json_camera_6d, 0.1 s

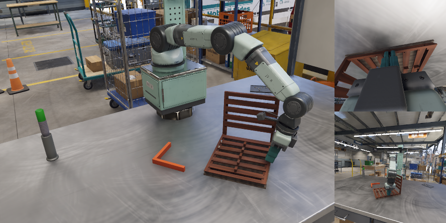R 367 164 1016, -20 82 53, -40 43 -81, 6. Camera 656, -6 -89 -44
{"arm": {"position": [0.367, 0.164, 1.016], "rotation": [0.893, 0.376, -0.249, -0.405, 0.426, -0.809], "gripper": 0.006}}

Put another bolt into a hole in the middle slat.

{"arm": {"position": [0.368, 0.164, 1.016], "rotation": [0.891, 0.381, -0.246, -0.405, 0.426, -0.809], "gripper": 0.004}}
